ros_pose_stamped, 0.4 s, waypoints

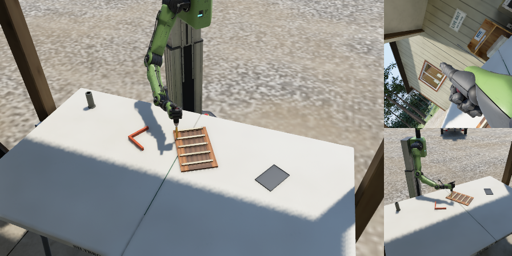R 599 -404 214, 78 62 12, 61 -79 11, 0, tips 66 95 80, 22 35 66, 5 32 60, -11 31 61. Base. Camera 1699 -1058 1197, -65 40 -65, 53 85 -1
pose: {position: {x: 0.5994, y: -0.4043, z: 0.2142}, orientation: {x: -0.614, y: -0.253, z: -0.719, w: 0.207}}
gripper: {position: 0.0000}
thumb: {thumb_x: 0.0663, thumb_y: 0.0951, thumb_z: 0.0798}
index: {index_x: 0.0220, index_y: 0.0355, index_z: 0.0658}
middle: {middle_x: 0.0050, middle_y: 0.0322, middle_z: 0.0602}
ring: {ring_x: -0.0110, ring_y: 0.0309, ring_z: 0.0606}
base: {forward: 0.0000, left: 0.0000, turn_left: 0.000}

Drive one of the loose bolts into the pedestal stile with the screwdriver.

pose: {position: {x: 0.6012, y: -0.4054, z: 0.2067}, orientation: {x: -0.619, y: -0.246, z: -0.717, w: 0.206}}
thumb: {thumb_x: 0.0644, thumb_y: 0.0960, thumb_z: 0.0801}
index: {index_x: 0.0221, index_y: 0.0384, index_z: 0.0614}
middle: {middle_x: 0.0049, middle_y: 0.0361, middle_z: 0.0566}
ring: {ring_x: -0.0112, ring_y: 0.0332, ring_z: 0.0564}
base: {forward: 0.0000, left: 0.0000, turn_left: 0.001}
